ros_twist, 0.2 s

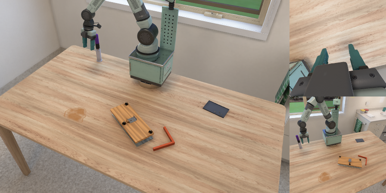R 167 -399 272, 17 -3 -99, -12 -99 1, 56. Camera 1369 608 1160, -68 -32 -66, -44 90 1

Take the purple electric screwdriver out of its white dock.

twist: {linear: {x: -0.195, y: -0.114, z: 0.003}, angular: {x: 0.04, y: 0.18, z: -0.59}}
gripper: {position: 0.056}
